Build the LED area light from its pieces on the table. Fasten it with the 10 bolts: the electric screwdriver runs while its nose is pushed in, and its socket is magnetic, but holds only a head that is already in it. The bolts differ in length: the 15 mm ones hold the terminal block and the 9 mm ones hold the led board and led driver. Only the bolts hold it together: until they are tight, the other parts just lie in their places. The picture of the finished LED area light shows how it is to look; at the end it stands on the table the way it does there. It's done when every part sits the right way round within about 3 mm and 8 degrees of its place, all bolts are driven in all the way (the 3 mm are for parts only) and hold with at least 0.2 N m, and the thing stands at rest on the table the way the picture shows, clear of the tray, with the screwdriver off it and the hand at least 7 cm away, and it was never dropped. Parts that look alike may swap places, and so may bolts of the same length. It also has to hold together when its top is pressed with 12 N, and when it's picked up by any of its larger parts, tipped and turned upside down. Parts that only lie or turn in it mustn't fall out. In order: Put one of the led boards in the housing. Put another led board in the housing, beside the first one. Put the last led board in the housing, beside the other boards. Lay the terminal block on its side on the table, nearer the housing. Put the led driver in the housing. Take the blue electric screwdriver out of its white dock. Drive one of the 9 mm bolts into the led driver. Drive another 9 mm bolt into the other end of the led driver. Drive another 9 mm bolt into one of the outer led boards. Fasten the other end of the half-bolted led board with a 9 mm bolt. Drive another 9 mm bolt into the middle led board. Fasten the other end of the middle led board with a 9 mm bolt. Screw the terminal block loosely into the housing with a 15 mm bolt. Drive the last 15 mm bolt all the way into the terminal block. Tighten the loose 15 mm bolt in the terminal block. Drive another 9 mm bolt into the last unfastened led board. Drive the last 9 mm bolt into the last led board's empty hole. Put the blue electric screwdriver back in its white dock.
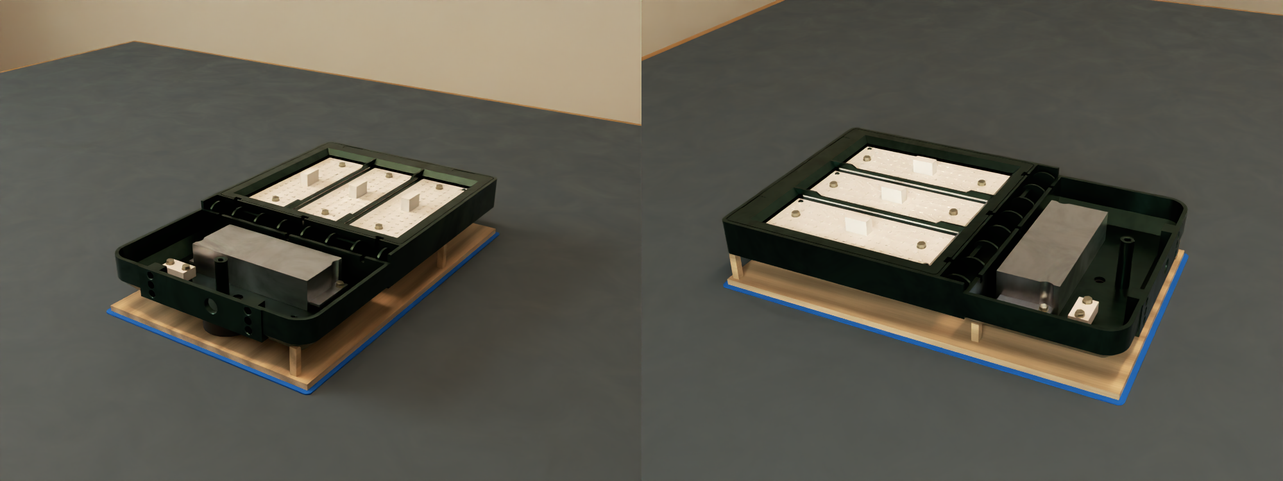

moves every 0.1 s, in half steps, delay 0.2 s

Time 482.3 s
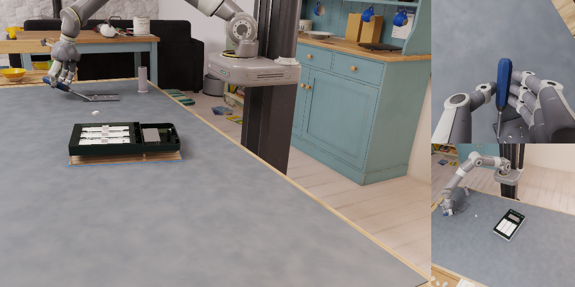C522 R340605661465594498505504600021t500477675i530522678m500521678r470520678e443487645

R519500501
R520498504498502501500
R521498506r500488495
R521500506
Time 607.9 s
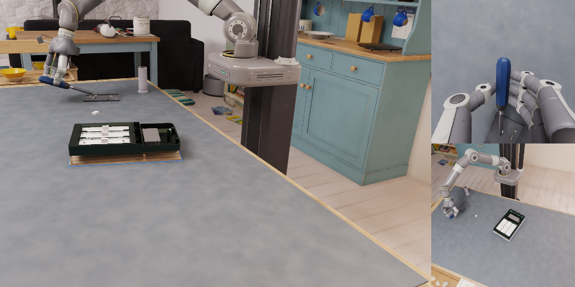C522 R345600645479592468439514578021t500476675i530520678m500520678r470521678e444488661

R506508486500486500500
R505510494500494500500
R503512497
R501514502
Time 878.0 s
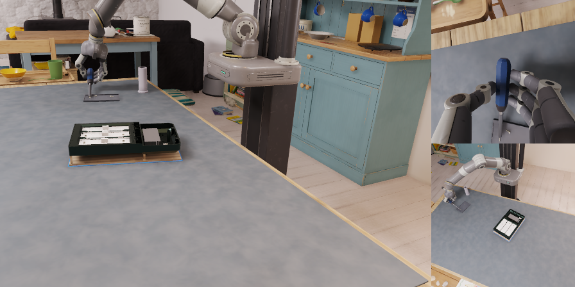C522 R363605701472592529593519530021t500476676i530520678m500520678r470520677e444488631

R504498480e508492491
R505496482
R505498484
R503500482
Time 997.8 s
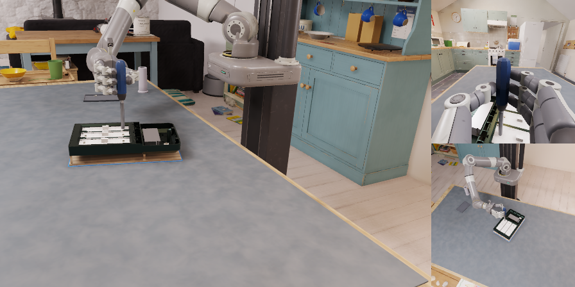C522 R430574547544500410410501456021t500476676i530520678m500520678r470521677e438502670

hold
hold
hold
hold
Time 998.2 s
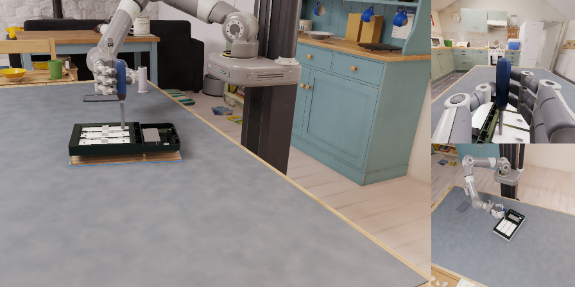C522 R430574547544500410410501456021t500476676i530520678m500520678r470521677e438506673

hold
hold
hold
hold
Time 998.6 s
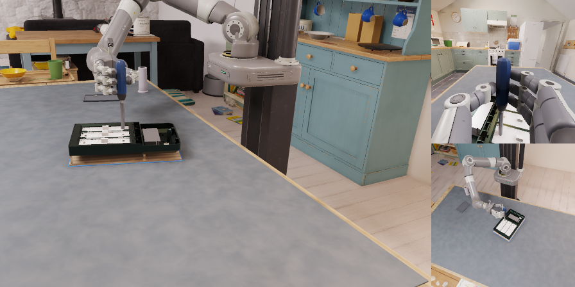C522 R430574547544500410410501456021t500476676i530520678m500520678r470521677e438506673

hold
hold
hold
hold
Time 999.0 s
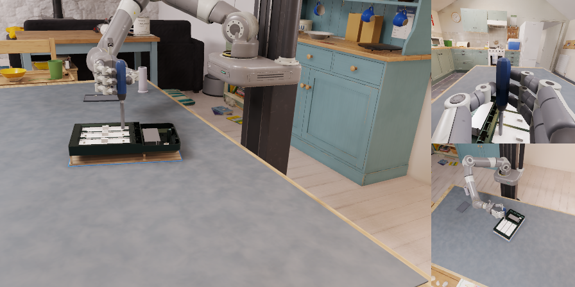C522 R430574547544500410410501456021t500476676i530520678m500520678r470521677e438506673

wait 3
R500506500
R500498500
R500490500
R500480500
R501470498
R502468499
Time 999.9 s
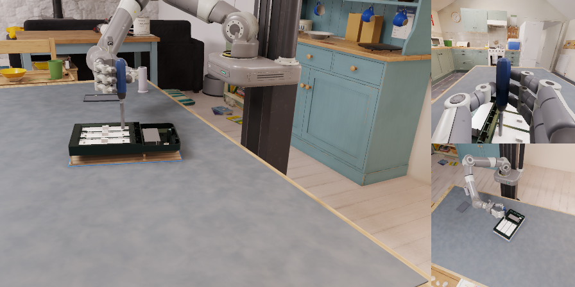C522 R430573547544501410410501456021t500476676i530520678m500520678r470521677e439504674

R502474499
R500486500
hold
hold
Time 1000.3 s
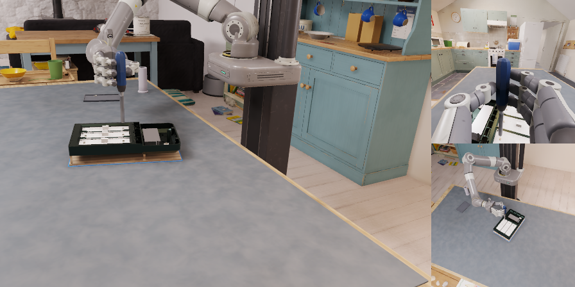C522 R430566547544501410410501456021t500476676i530520678m500520678r470521677e441500674

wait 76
Ri500490496
Ri500490497r500490496
hold
hold
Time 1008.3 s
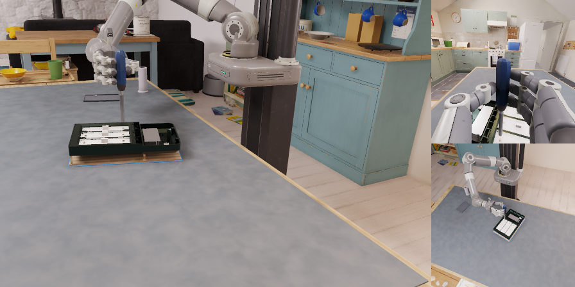C522 R430566547544501410410501456021t500476676i530520678m500520678r470521677e441500674

Rr500490497
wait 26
R500498500
R500492500
R501484502502500501500
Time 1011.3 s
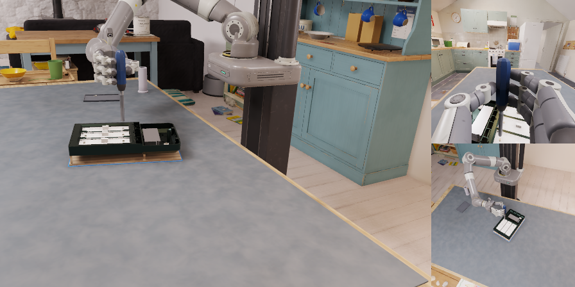C522 R430566547544501410410501456021t500476676i530520678m500520678r470520677e441500674

R499486509512500507500
R498494515525498513500
R501506523535494519500
R502514527541492523500
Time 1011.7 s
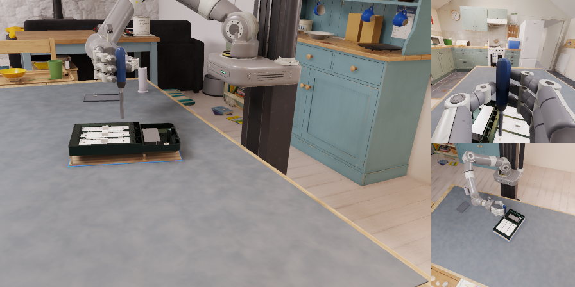C522 R429564548544508411410500456021t500476676i530520678m500520678r470521677e445490672

R502520533544490526500
R501522539542490527500
R499528546539488526500
R497532553537486524500
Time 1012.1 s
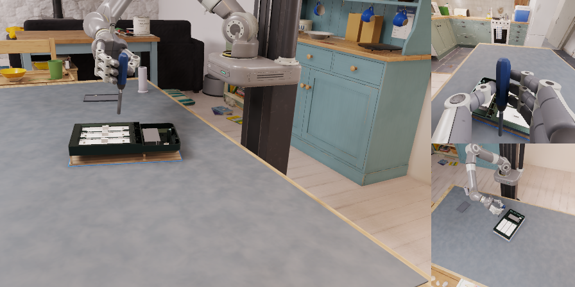C522 R429568556545542421413498450021t500476676i530520678m500520678r470520677e457473662

R497536559532484524500
R501538565530482524500
R499540573528482523500
R499540580525480522500
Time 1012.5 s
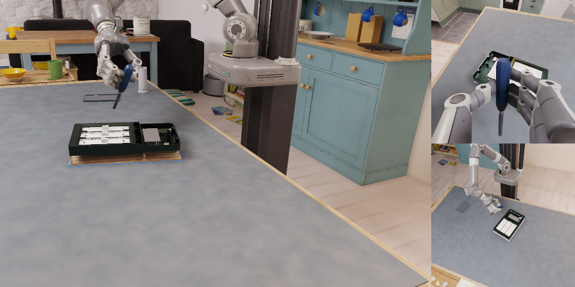C522 R428576568541569440420496441021t500476676i530520678m500520678r470520677e464465656

R497538587523480520500
R498534589520478519500
R495534594518476518500
R492534598515476516500
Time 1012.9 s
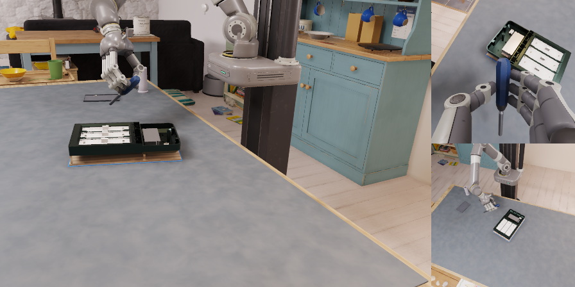C522 R427585587536584459430495429021t500476676i530520678m500520678r470520677e469461655

R490530599512476513500
R490526599510476512500
R489522600507476510500
R487518600504476507500t500520492
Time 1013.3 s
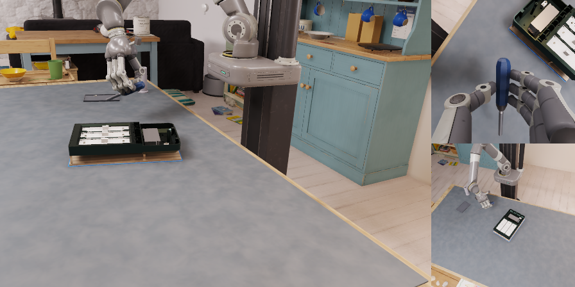C522 R425592608531591473444495417021t500476676i530520678m500520678r470520677e471460658

R486514598503474503500
R485510596503474503500
R484510597502474501500
R482510599502474499500
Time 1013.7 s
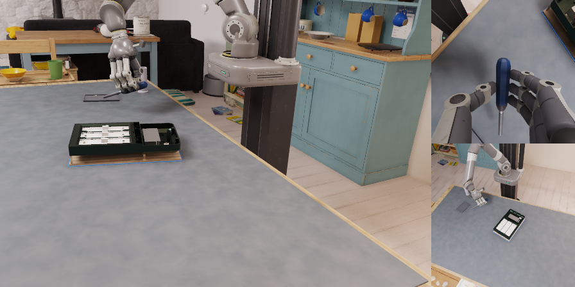C522 R422596630531593482461495408021t500476676i530520678m500520678r470521677e471461665

R478510599502474499500
R478506599502474499500
R479504594501474502500
R479506590501474502500
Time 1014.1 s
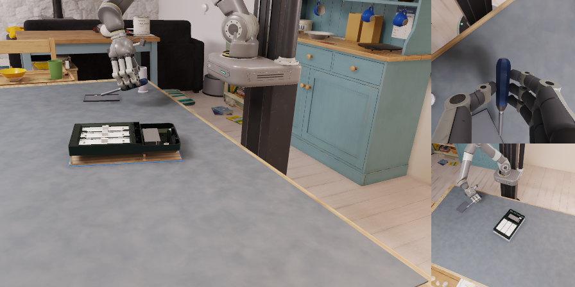C522 R417598652534593489481495402021t500476676i530520678m500520678r470521677e468465672

R482506579502478499500
R484504563502482499500
R488504541502488501500
R492506523502494501500e496510514
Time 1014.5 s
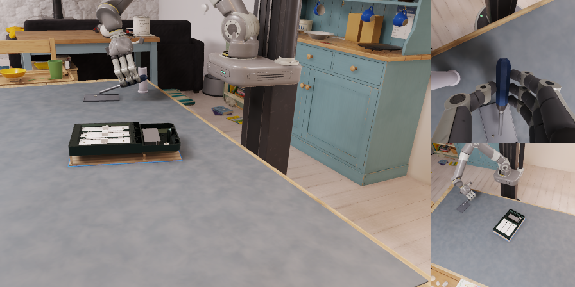C522 R413599671535593495499495400021t500476676i530520678m500520678r470520677e466469678

R495510510
R497512505500498500500
R498512499
R498512499
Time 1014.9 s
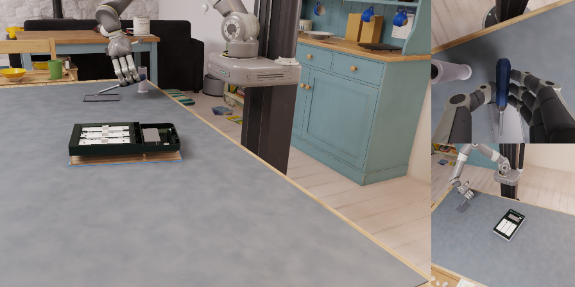C522 R411601675535593497503495400021t500476676i530520678m500520678r470521677e465472680

R498508501
hold
hold
hold
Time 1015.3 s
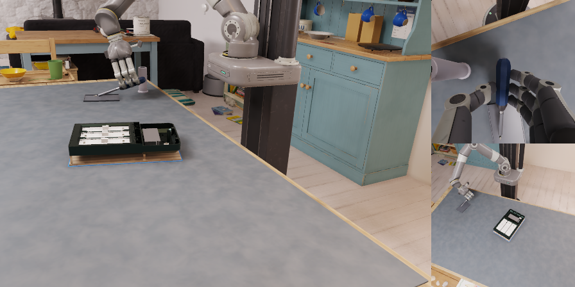C522 R411604675535593497504495400021t500476676i530520678m500520678r470521677e464473681

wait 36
R496502499
R491504499499500502500
R487504498
R485500498
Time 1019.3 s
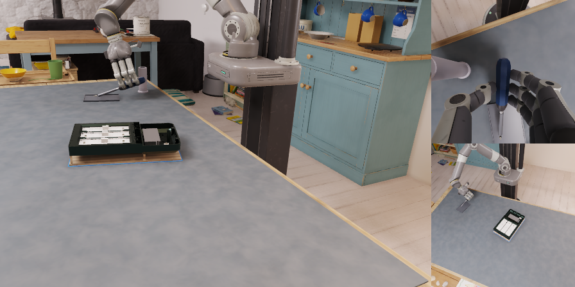C522 R410604675535594497504495400021t500476676i530520678m500520678r470520677e463473681

R483500499
R481500499
R483498499
R483498499
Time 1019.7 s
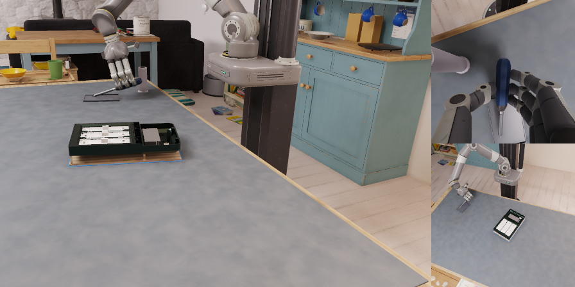C522 R406605675534594496504495400021t500476676i530520678m500520678r470520677e461475681

R483498499
R482498497
R484498496m500487495
R487500498
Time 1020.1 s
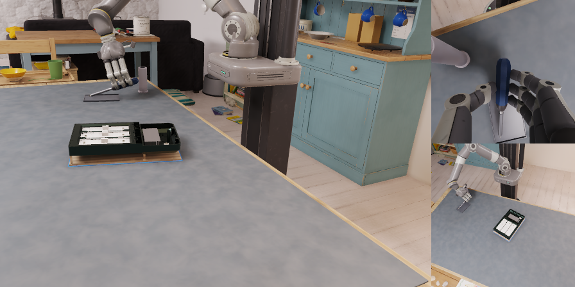C522 R402605674534594496504495400021t500476676i530520678m500520678r470520677e459477681

R487500500
R490498501
R491498499
R491498499
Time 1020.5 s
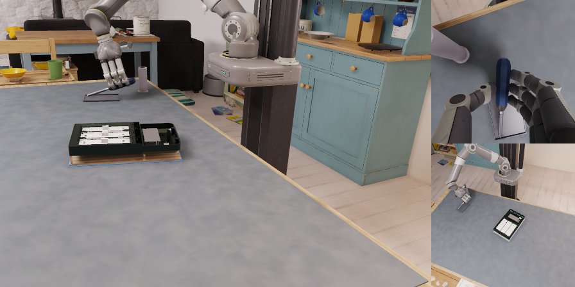C522 R399605674534594496504495400021t500476676i530520678m500520678r470520677e457479680

hold
hold
hold
hold
hold
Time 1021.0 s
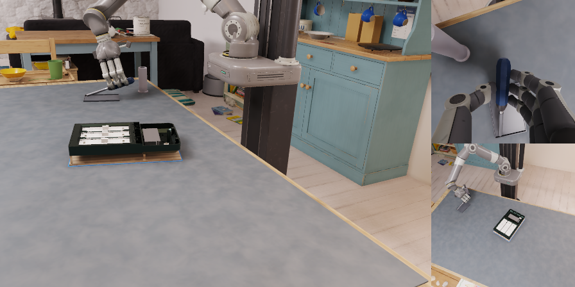C522 R399605674535594496503495400021t500476676i530520678m500520678r470520677e457479680

hold
hold
hold
hold
hold
hold
hold
hold
hold
Rm500487496
hold
hold
hold
hold
hold
hold
hold
hold
hold
hold
Ri500489496
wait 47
R503490497500500500500
R509476495
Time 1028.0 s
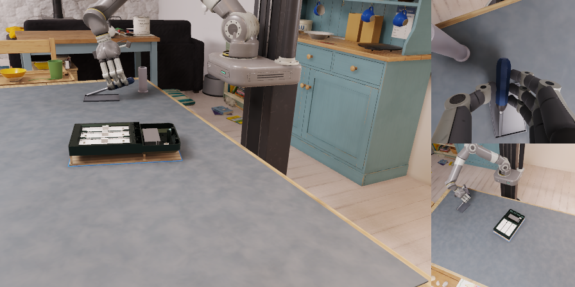C522 R399605674535594496503495400021t500476676i530520678m500520678r470520677e457479680

R513464473501506496500
R510460445501512489500
R508464422499514484500
R507468412499516482500
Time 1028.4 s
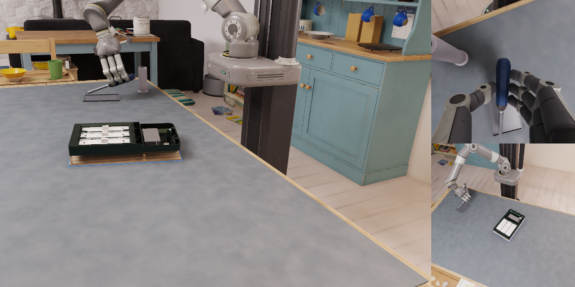C522 R401598668538592495499495400021t500476676i530520678m500520678r470520678e458476677

R506470408499520482500
R503468405498520480500
R501468406496520480500
R500470404496520480500
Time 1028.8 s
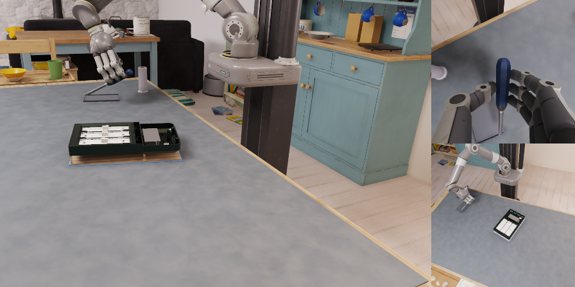C522 R402591648550586488484496401021t500476676i530520678m500520678r470520678e454477669

R498470404496520478500
R494472404494520479500
R494474406492522480500
R494470406492522480500
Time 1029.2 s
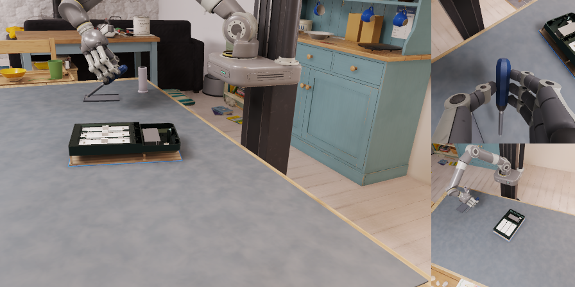C522 R402585626560577477468497405021t500476676i530520678m500520678r470521678e449482662

R494468404490522480500
R492472404490524480500
R493472408488524481500
R495470409487524479500
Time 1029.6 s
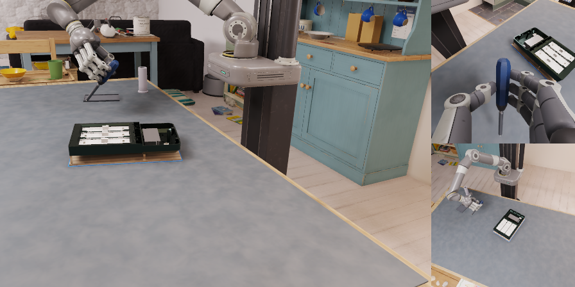C522 R401578605566565462452498412021t500476676i530520678m500520678r470521678e444488657

R496470411485526479500
R495472414484526482500
R495474420484526482500
R495476420484526482500
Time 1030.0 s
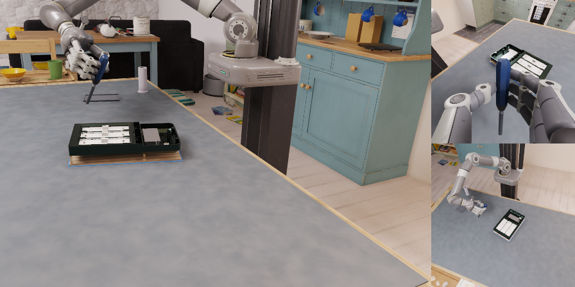C522 R401572585567550444436499423021t500476676i530520678m500520678r470521678e441492654

R497478421482526482500m500487495
R500480425480526483500
R501482429481528485500
R502484430479528486500
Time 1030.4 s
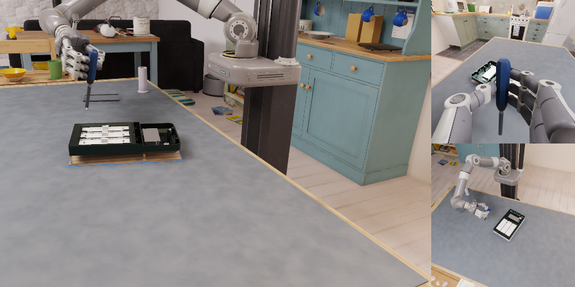C522 R400567567561532427423500436021t500476676i530520678m500520678r470520678e439494652

R505486434479528487500
R506492438479526487500
R508496445482524489500
R509504453485522492500
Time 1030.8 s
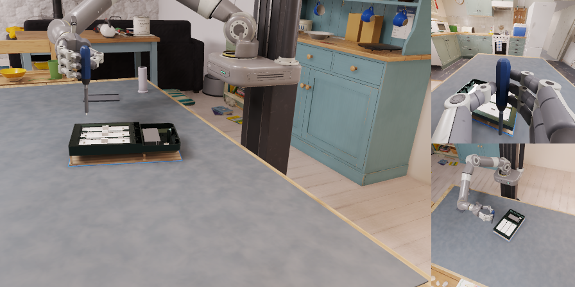C522 R402564551548514413412501452021t500476676i530520678m500520678r470520678e439494653

R508508464488516495500
R505510475491512497500r500489496
R502514487
R503518495498504499500
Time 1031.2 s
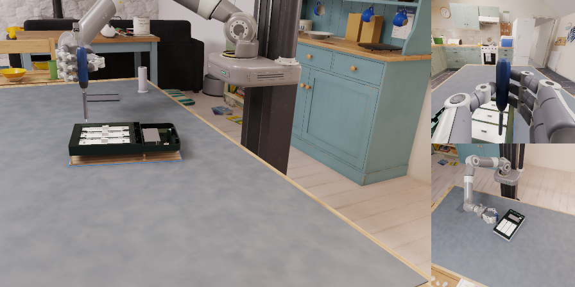C522 R403565542538503407407501462021t500476676i530520678m500520678r470520678e438496653

R502514499
hold
hold
R500498500
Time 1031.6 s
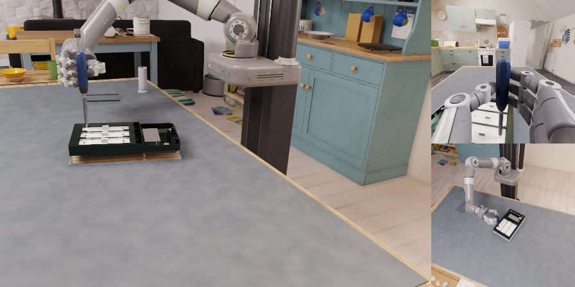C522 R403568542536501407407502464021t500476676i530520678m500520678r470520677e437498653

hold
hold
hold
hold
hold
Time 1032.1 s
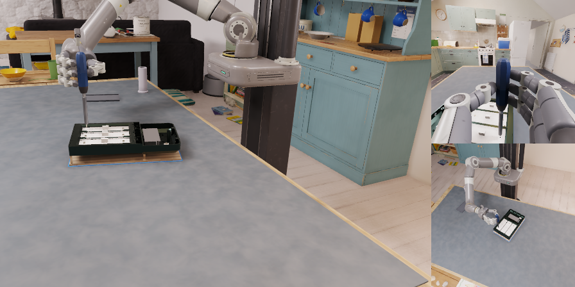C522 R403568541536502407407502464021t500476676i530520678m500520678r470520677e437498653

hold
hold
hold
hold
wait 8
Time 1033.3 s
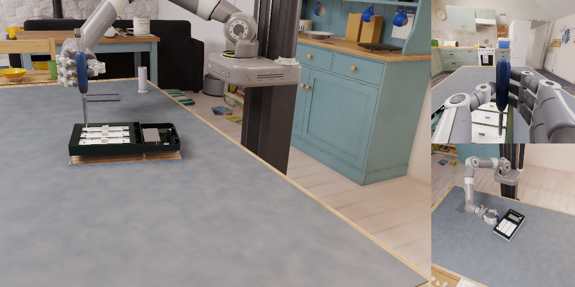C522 R403568541536502407407502464021t500476676i530520678m500520678r470520677e437498653

hold
hold
hold
hold
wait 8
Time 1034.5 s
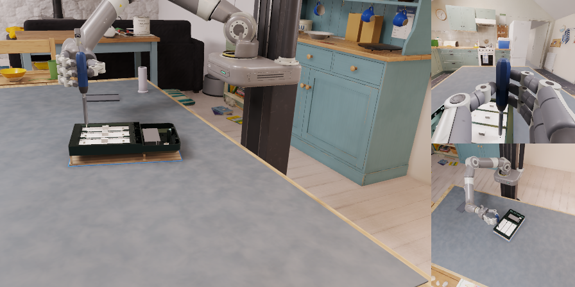C522 R403568541536502407407502464021t500476676i530520678m500520678r470520677e437498653

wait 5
Ri500490496
hold
hold
Ri500490497
hold
hold
hold
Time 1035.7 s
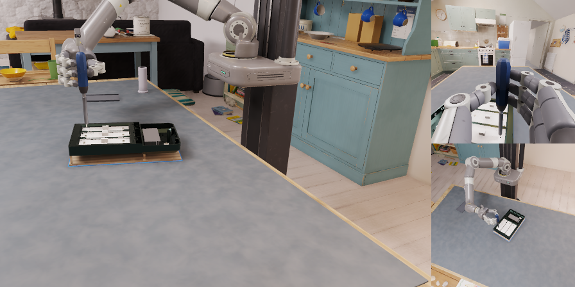C522 R403568541536502407407502464021t500476676i530520678m500520678r470520677e437498653

hold
hold
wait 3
R502500499
R501504498
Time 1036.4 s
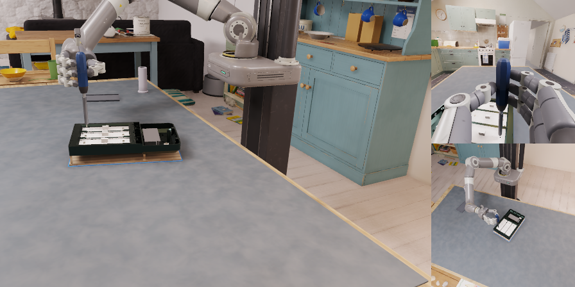C522 R403568541536502407407502464021t500476676i530520678m500520678r470520677e437498653

R501508498499498502500
R500508500
R501506502500500500500
hold
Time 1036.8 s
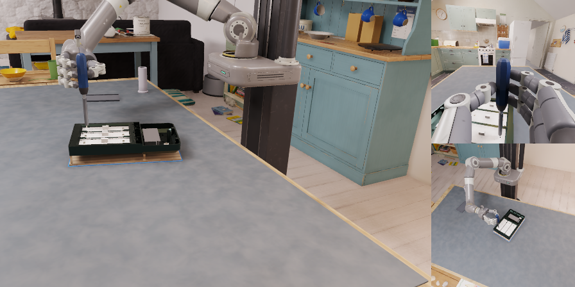C522 R403569541537502407407500463021t500476676i530520678m500520678r470520677e437500653

R500500500
hold
hold
hold
hold
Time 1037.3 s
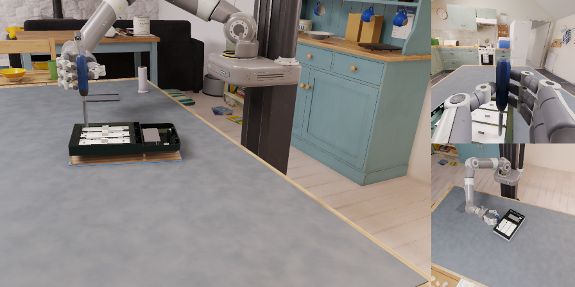C522 R403570541537502407407501463021t500476676i530520678m500520678r470520677e436500653

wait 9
R500500500
R499504498
R501506498
hold
hold
hold
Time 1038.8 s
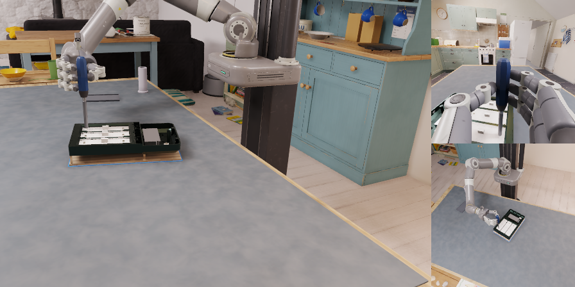C522 R403571541537502407407501463021t500476676i530520678m500520678r470520677e436501653

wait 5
R501502502
R501508502
R500512500
R500510500
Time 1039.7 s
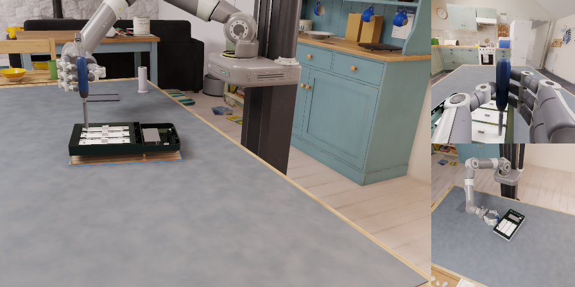C522 R403572541536502407407501464021t500476676i530520678m500520678r470520677e436501653

R500510500
R500510500
hold
R502510501
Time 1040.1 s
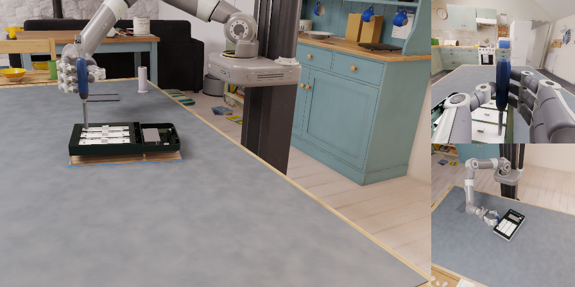C522 R403572541537501407407501463021t500476676i530520678m500520678r470520677e435502653

R501510502
R501512502
hold
hold
